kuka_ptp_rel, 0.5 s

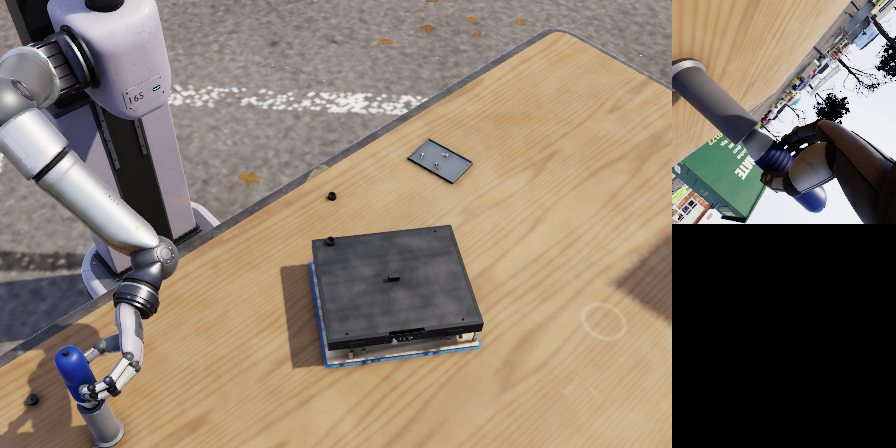R joints 127 27 17 93 -137 -77 50, 588 -384 916, -4 -99 -15, 100 -4 -1, 31, tips 13 17 104, 18 60 105, 4 61 105, -10 60 103. Torso joints 647. Base. Camera 1143 -430 1788, -48 43 -77, 66 75 1

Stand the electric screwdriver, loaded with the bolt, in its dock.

PTP_REL {A1 0.02, A2 -0.69, A3 -0.71, A4 -0.02, A5 0.49, A6 0.39, A7 0.66}
GRIP(41.6)
SET_thumb({thumb_x 1.3, thumb_y -18.2, thumb_z 3.2})
SET_index({index_x 0.2, index_y 12.6, index_z 2.1})
SET_middle({middle_x 0.0, middle_y 7.6, middle_z 1.2})
SET_ring({ring_x -0.1, ring_y 8.8, ring_z 1.1})
